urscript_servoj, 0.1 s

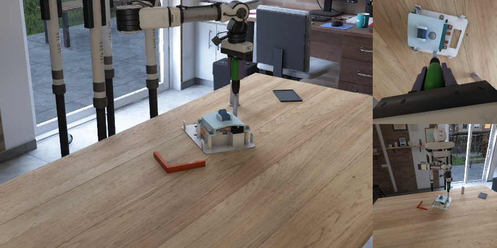R joints 62 95 -86 116 96 -91 154, 679 -24 230, 1 1 -100, -99 17 -1, 35. Torso joints 690. Base. Camera 1661 -1575 779, -57 73 -37, 79 61 0
servoj([1.0771, 1.6500, -1.5057, 2.0274, 1.6691, -1.5843, 2.6915])
rq_move(175)
set_torso([0.690])
set_base([0.000, 0.000, 0.0000])

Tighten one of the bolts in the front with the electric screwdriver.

servoj([1.0697, 1.6477, -1.5158, 2.0250, 1.6598, -1.5830, 2.6960])
rq_move(198)
